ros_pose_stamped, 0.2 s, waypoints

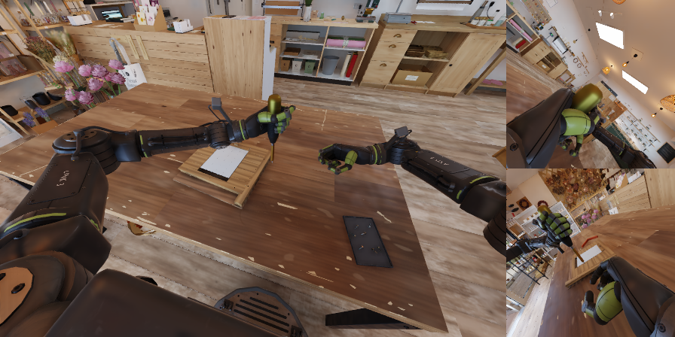R 522 -84 140, -70 61 -37, 65 76 1, 5, tips 17 32 107, 18 62 108, 6 43 74, -10 40 66, -21 39 59. L 518 33 292, -24 -96 13, -96 21 -20, 0, tips 37 -64 103, 20 -35 72, 5 -34 72, -9 -29 69, -20 -28 68. Base. Head 17 47. Camera 101 24 534, 65 20 -73, 29 -96 0
right_pose: {position: {x: 0.5217, y: -0.0841, z: 0.1399}, orientation: {x: -0.284, y: -0.779, z: -0.199, w: 0.523}}
right_gripper: {position: 0.0051}
right_thumb: {thumb_x: 0.0174, thumb_y: 0.0325, thumb_z: 0.1067}
right_index: {index_x: 0.0182, index_y: 0.0619, index_z: 0.1078}
right_middle: {middle_x: 0.0061, middle_y: 0.0433, middle_z: 0.0739}
right_ring: {ring_x: -0.0101, ring_y: 0.0404, ring_z: 0.0662}
right_little: {little_x: -0.0214, little_y: 0.0394, little_z: 0.0595}
left_pose: {position: {x: 0.5180, y: 0.0329, z: 0.2916}, orientation: {x: 0.351, y: -0.558, z: 0.520, w: 0.543}}
left_gripper: {position: 0.0000}
left_thumb: {thumb_x: 0.0366, thumb_y: -0.0644, thumb_z: 0.1029}
left_index: {index_x: 0.0196, index_y: -0.0349, index_z: 0.0724}
left_middle: {middle_x: 0.0055, middle_y: -0.0336, middle_z: 0.0725}
left_ring: {ring_x: -0.0086, ring_y: -0.0289, ring_z: 0.0694}
left_little: {little_x: -0.0204, little_y: -0.0277, little_z: 0.0676}
base: {forward: 0.0000, left: 0.0000, turn_left: 0.000}
head: {pan: 0.294, tilt: 0.816}

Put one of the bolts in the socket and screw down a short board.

right_pose: {position: {x: 0.5321, y: -0.0916, z: 0.1367}, orientation: {x: -0.278, y: -0.795, z: -0.181, w: 0.507}}
right_thumb: {thumb_x: 0.0174, thumb_y: 0.0332, thumb_z: 0.1058}
right_index: {index_x: 0.0182, index_y: 0.0617, index_z: 0.1077}
right_middle: {middle_x: 0.0058, middle_y: 0.0437, middle_z: 0.0739}
right_ring: {ring_x: -0.0102, ring_y: 0.0404, ring_z: 0.0654}
right_little: {little_x: -0.0208, little_y: 0.0395, little_z: 0.0589}
left_pose: {position: {x: 0.5546, y: 0.0541, z: 0.2692}, orientation: {x: 0.391, y: -0.542, z: 0.546, w: 0.506}}
left_gripper: {position: 0.0005}
left_thumb: {thumb_x: 0.0336, thumb_y: -0.0744, thumb_z: 0.0959}
left_index: {index_x: 0.0205, index_y: -0.0421, index_z: 0.0517}
left_middle: {middle_x: 0.0052, middle_y: -0.0437, middle_z: 0.0526}
left_ring: {ring_x: -0.0097, ring_y: -0.0418, ring_z: 0.0474}
left_little: {little_x: -0.0222, little_y: -0.0397, little_z: 0.0487}
base: {forward: 0.0001, left: -0.0001, turn_left: 0.000}
head: {pan: 0.292, tilt: 0.816}
